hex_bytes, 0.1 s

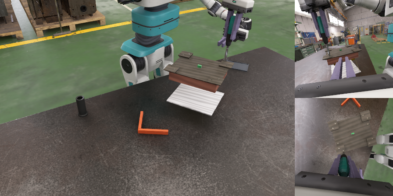R 376 472 1127, -6 100 -4, -58 0 81, 27. L 392 582 1276, -69 14 -71, -72 0 69, 13. Base. Camera 802, 0 59 81, 100 0 0

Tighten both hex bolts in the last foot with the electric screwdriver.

82A7F0810800800800FFF800800800800800800E6B800800800
